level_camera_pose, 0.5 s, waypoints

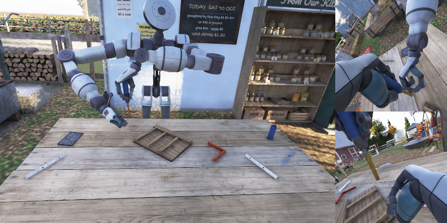R -229 627 1093, 81 58 2, 10 -12 -99, 0, tips 24 49 133, 28 65 135, 9 55 82. L -220 429 1081, 15 98 -15, 95 -10 30, 9, tips 23 -37 153, 36 -75 156, 8 -58 153. Base. Camera 750, 2 43 90, 100 -5 0
R443657523581558502510488401000t500500500i500500500m500500500 L445607520515598485595490530009t500500500i500500500m500500500 B500500500

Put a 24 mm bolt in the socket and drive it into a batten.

R442655523596526495495499400000t500502499i501498499 L445608520515598486595490530000t507475492i494526489m500501500
